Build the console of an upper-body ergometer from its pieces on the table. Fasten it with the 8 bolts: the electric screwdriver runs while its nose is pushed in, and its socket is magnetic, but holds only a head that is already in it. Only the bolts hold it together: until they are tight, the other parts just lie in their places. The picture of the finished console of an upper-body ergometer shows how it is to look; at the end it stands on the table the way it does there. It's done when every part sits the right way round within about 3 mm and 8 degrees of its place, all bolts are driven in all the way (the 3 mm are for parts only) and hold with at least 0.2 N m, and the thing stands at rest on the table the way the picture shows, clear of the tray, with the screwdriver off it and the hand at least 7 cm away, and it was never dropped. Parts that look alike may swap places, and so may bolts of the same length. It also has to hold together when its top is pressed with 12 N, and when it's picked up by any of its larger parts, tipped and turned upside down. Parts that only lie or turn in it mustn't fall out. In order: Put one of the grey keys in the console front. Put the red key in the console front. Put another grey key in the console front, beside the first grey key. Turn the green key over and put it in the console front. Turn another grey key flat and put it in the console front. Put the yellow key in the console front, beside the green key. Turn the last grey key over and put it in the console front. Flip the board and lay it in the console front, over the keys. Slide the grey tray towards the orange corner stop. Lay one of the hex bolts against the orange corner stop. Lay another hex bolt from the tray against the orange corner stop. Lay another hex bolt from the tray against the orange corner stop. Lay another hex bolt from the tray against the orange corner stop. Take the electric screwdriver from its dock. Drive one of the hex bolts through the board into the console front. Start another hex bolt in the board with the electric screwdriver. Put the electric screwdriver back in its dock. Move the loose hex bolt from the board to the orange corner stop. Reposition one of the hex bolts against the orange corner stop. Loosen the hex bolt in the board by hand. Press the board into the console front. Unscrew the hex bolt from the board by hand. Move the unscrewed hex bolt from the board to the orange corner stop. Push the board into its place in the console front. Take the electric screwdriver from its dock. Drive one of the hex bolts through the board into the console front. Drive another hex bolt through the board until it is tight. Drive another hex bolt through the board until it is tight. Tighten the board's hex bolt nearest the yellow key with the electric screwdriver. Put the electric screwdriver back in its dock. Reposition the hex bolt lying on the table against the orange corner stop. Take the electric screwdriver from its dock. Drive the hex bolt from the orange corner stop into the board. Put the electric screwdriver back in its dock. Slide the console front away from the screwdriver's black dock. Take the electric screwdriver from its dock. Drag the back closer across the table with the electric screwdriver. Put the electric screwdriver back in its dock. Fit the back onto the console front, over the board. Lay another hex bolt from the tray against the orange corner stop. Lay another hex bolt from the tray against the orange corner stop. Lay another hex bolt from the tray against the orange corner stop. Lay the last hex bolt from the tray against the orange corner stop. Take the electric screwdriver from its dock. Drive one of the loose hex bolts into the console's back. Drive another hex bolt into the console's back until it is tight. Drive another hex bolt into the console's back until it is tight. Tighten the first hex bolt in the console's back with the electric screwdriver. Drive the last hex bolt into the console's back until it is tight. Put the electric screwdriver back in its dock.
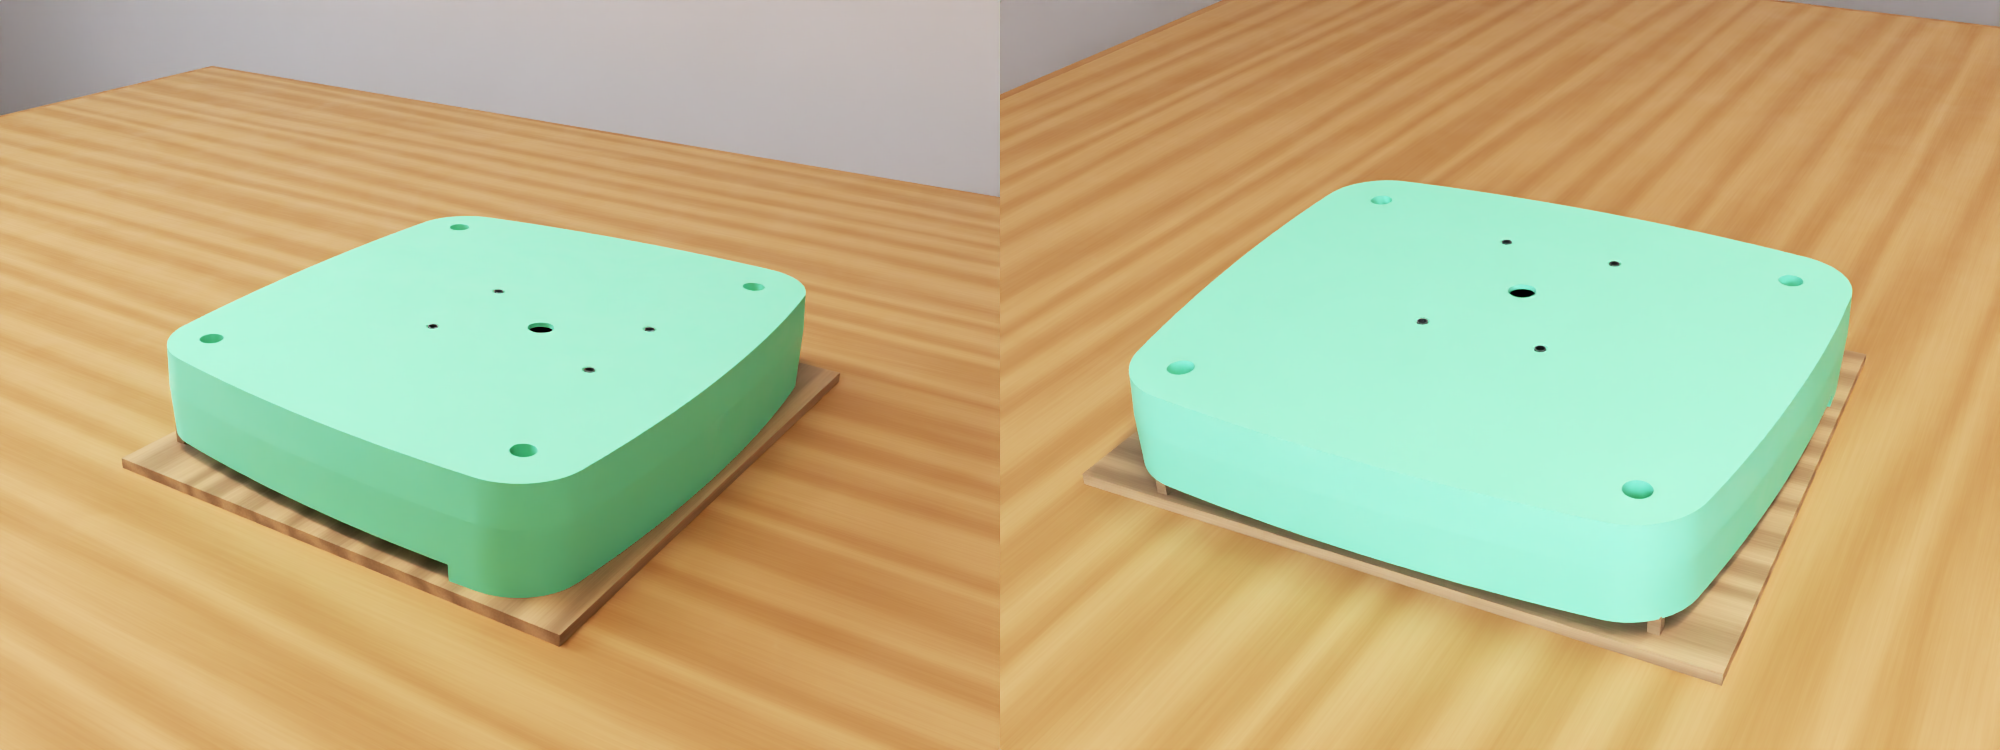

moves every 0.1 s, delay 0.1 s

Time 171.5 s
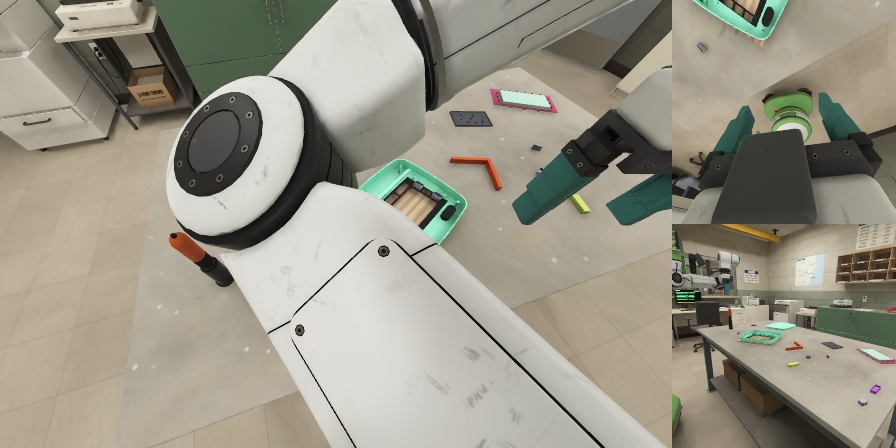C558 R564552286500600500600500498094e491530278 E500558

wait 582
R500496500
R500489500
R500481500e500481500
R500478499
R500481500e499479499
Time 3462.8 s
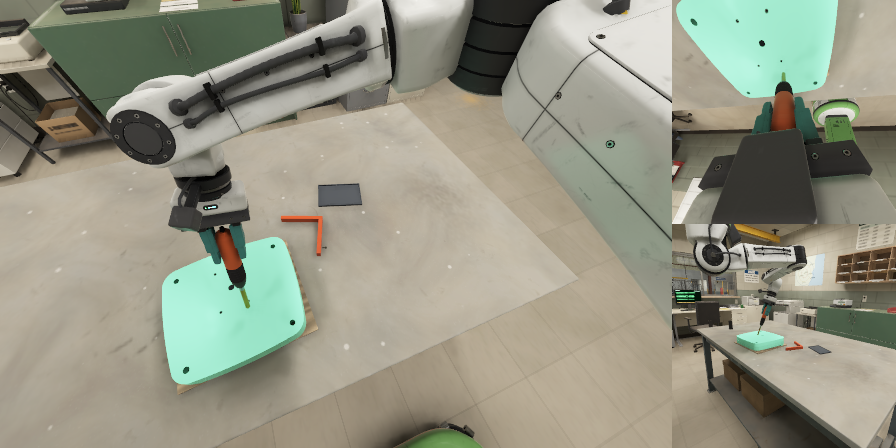C556 R456594298494593464596516525030e544517314 E480556

R542505522489517502500
R544506520489518503500
R544506520489519504500e558513496
R544507519489519505500
R543508516489520505500
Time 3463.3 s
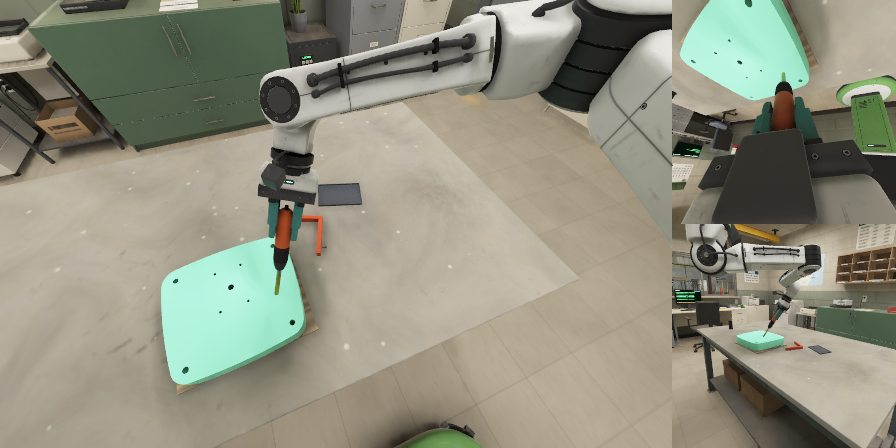C556 R476596309477585452597522493030e568522314 E480556

R542510514489520506500e556519484
R541510513490520507500
R539510512491519507500
R537509510491519507500
R535510508492519508500e545520471
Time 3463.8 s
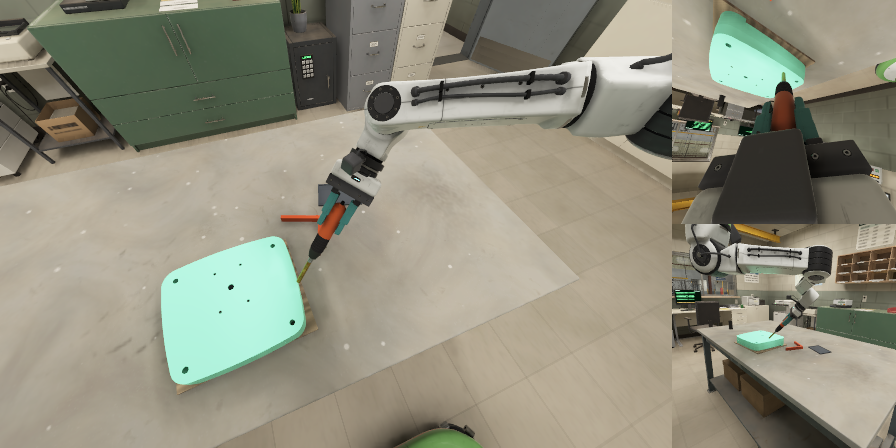C556 R499602317448570452583528451030e601534301 E480556

R534510507492519509500
R532510506493519509500
R532509506494519509500
R531509506494519509500e532522463
R530510506495518510500
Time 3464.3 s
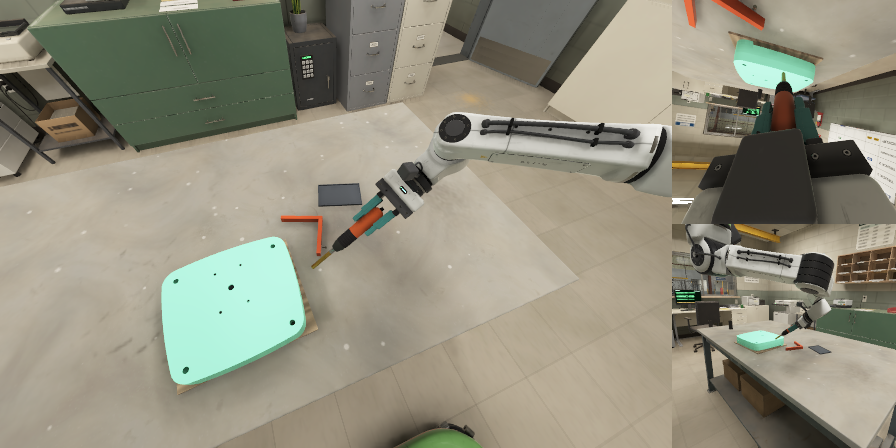C556 R517608320423555467556532423030e621546283 E480556

R529512507495518510500
R529514507496518510500
R528521507496517509500
R528531507497517509500e507536463
R526537507498515509500
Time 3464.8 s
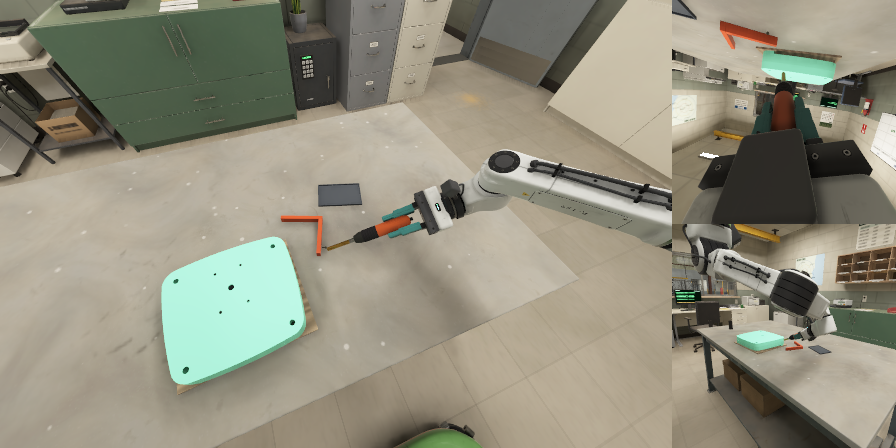C556 R530615323409540488526532409030e629558266 E480556

R522537505499514508500
R514532503499510506500
R505526502499506503500
R498520501
R494516501500501501500
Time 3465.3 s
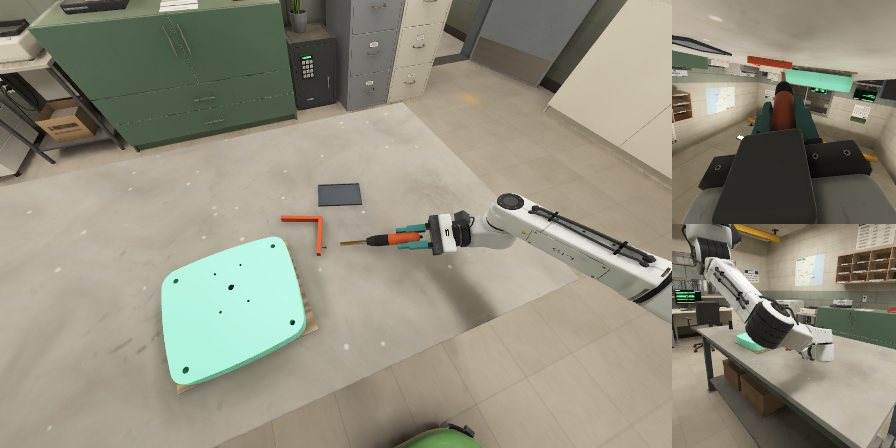C556 R539634326405529508502531405030e626577253 E480556

R495511500
R497505500
hold
hold
hold
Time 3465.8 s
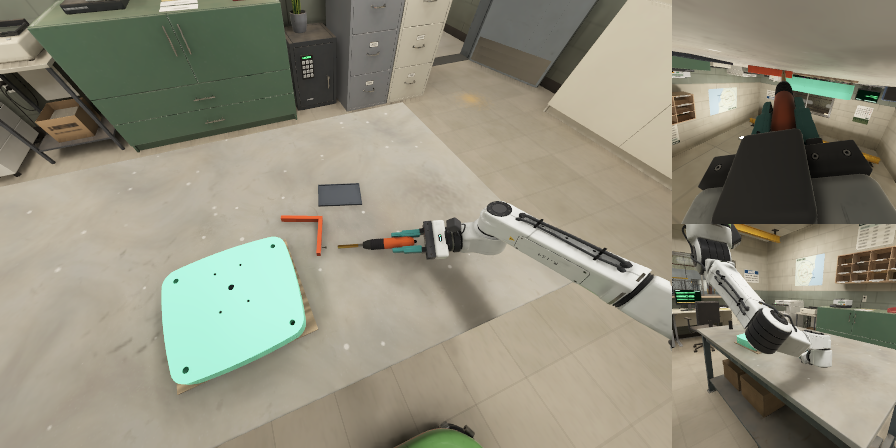C556 R538638326405528508501531405030e624579253 E480556

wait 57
R497499500
R493500500498501501500e499497506
R489501501496501501500
R488501502496500501500
R488501501496500501500
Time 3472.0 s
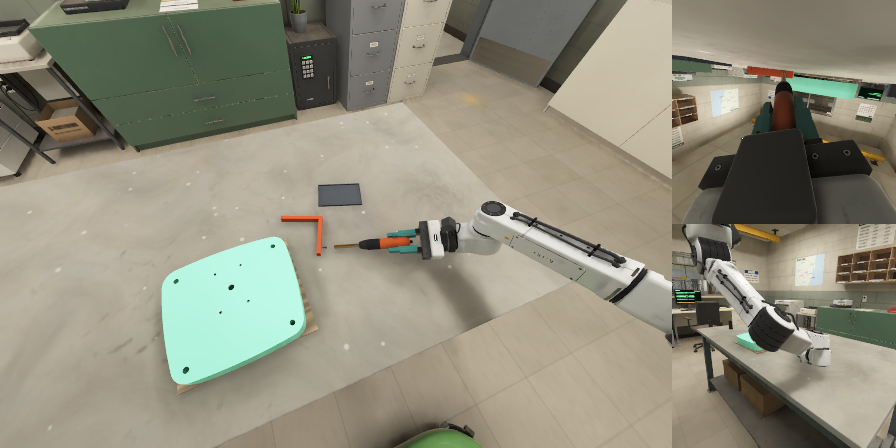C556 R534639327404528508500527404030e623579256 E480556

R489501501496501501500
R492500501
R495500500499500500500
R499499500
hold
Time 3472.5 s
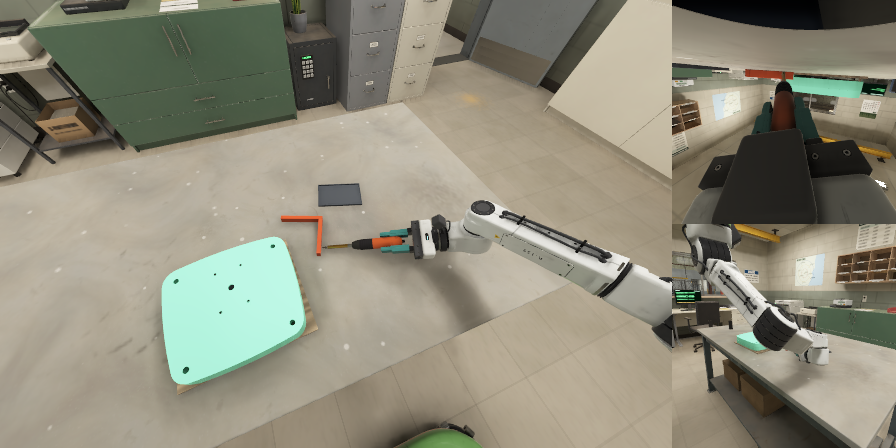C556 R530639327404528507500524403030e622579258 E480556

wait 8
R500500500
R500501500
R499502500500500501500
R500502500
R500499500
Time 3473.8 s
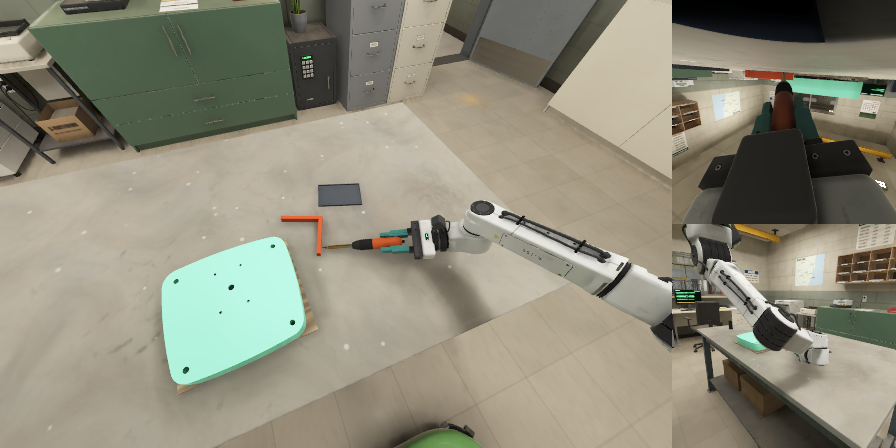C556 R530640327404528507500524403030e621580258 E480556

hold
R500498500500500499500
hold
hold
hold
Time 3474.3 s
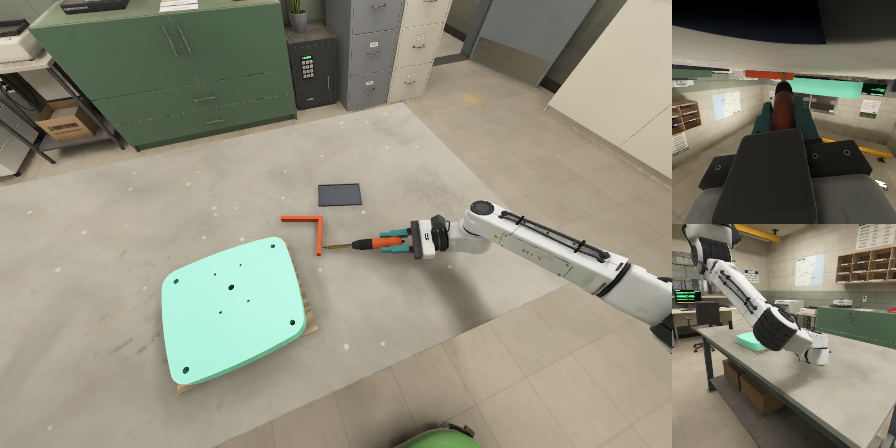C556 R530640327404528507500524403030e622579258 E480556

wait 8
R499500500
hold
R498500500
R498500500
R498500500
hold
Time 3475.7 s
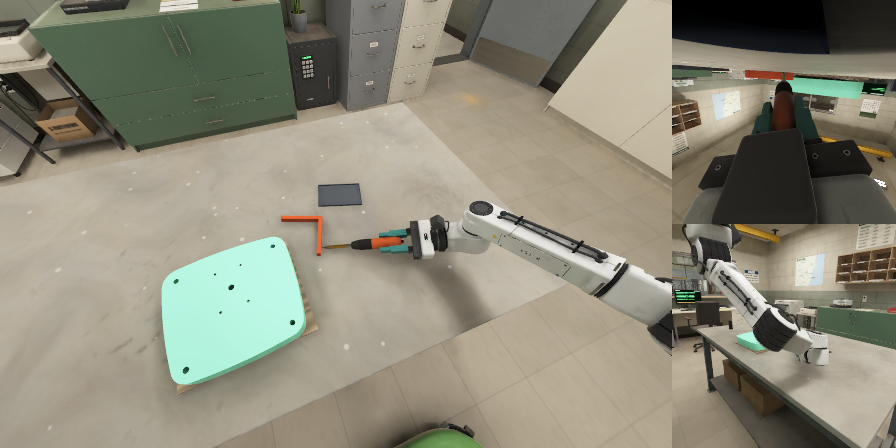C556 R530640328404528507499524403030e621580259 E480556

hold
hold
hold
hold
hold
hold
hold
hold
hold
hold
R500500499
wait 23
R500499499
hold
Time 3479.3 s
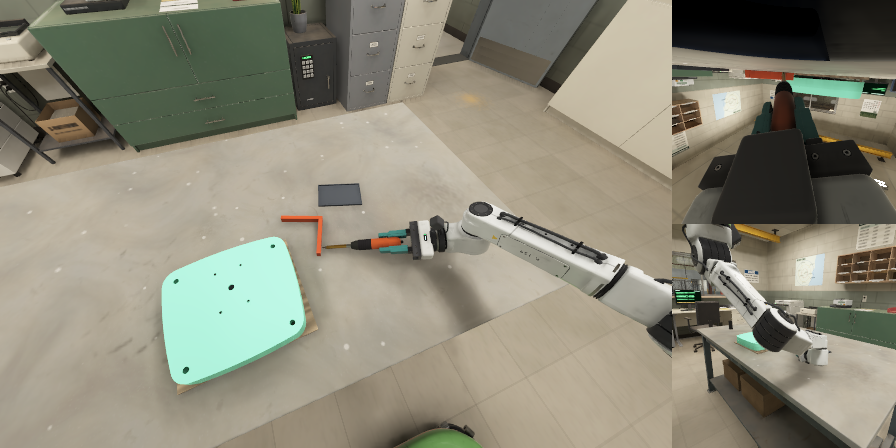C556 R530640327404528508499524403030e621580258 E480556

hold
R500500499
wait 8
R499499500
R497499500
R495499500
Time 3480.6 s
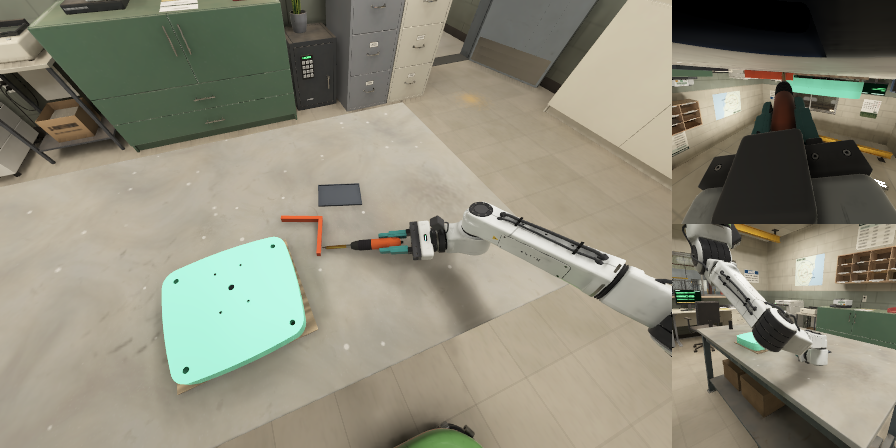C556 R529640327404528508499524403030e621580258 E480556

R494499500
hold
hold
hold
hold
hold
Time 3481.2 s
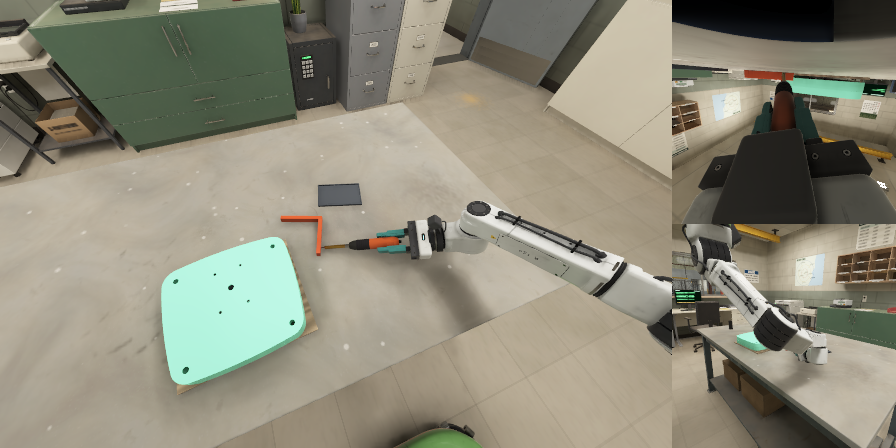C556 R528640327404529507499524403030e621580259 E480556

hold
R498499499
R501498499
R506497499
R513496499
R517495500
R517495501
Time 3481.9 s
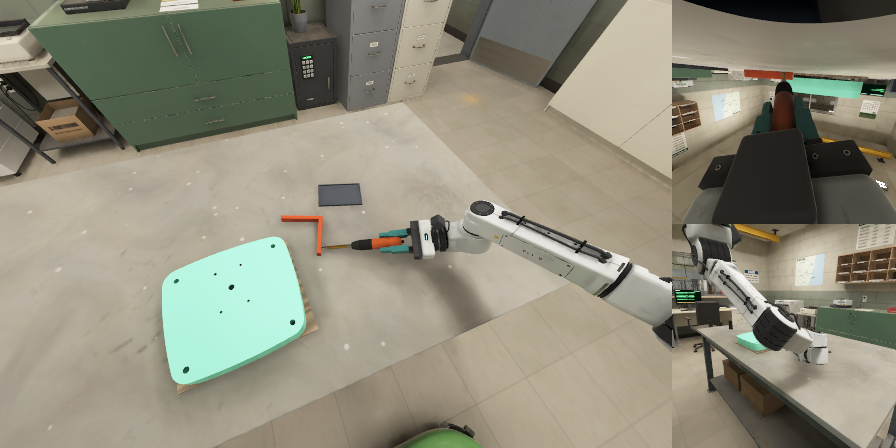C556 R532639327405529507500523403030e623578257 E480556

R512496500
R506497500
hold
R500499500
R500499500500500501500
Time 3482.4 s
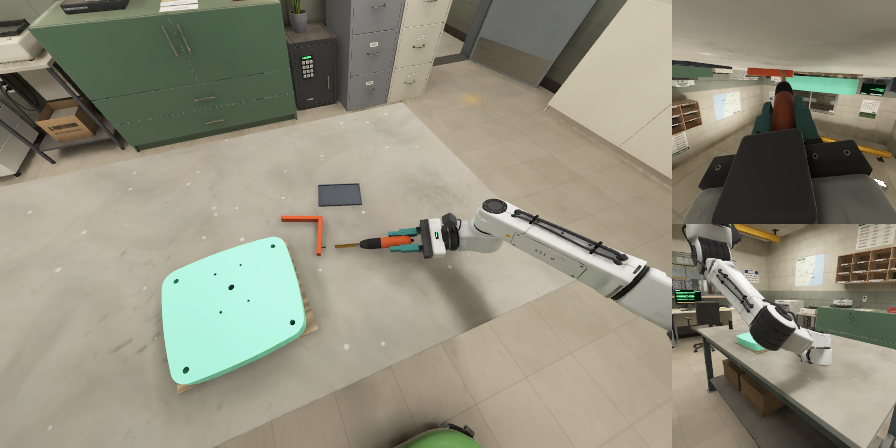C556 R536638327404529507500524403030e624578256 E480556

hold
hold
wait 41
R498500501500499501500
R495501503501498501500
R491501505502496500500
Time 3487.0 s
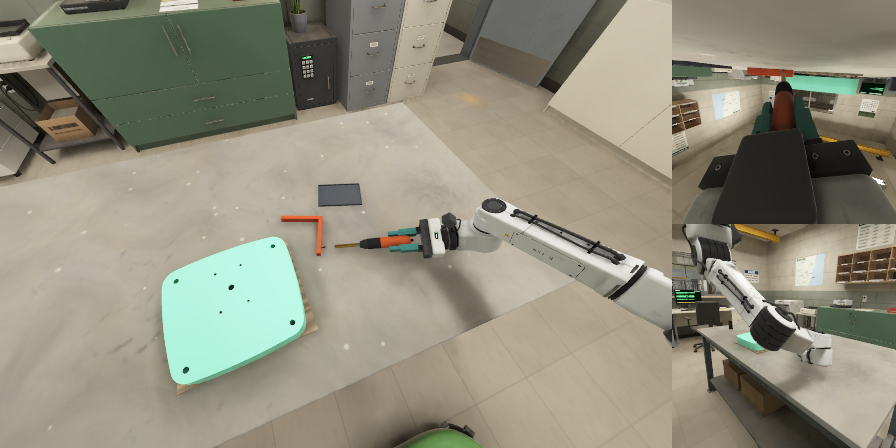C556 R535638328404528506501524403030e623579257 E480556

R490501506502495500500
R490502506501496500500
R491502505501497501500
R493501504501497501500
hold
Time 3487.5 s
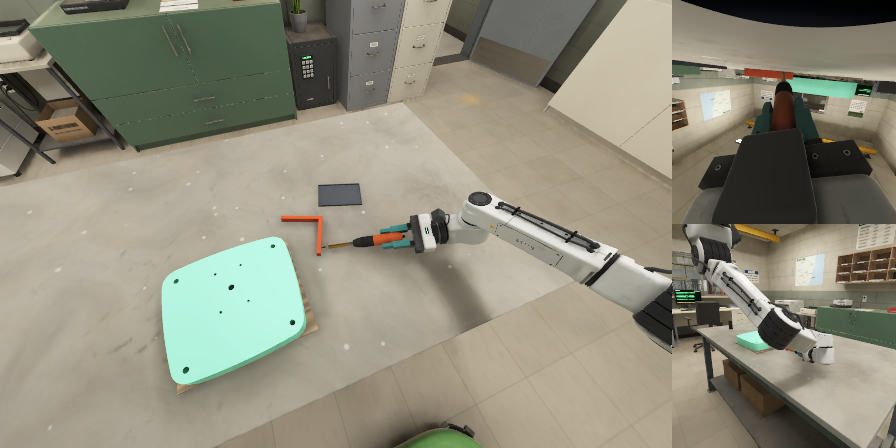C556 R531639330404528500507526404030e619580262 E480556

hold
hold
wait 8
R499500500
hold
R500501500
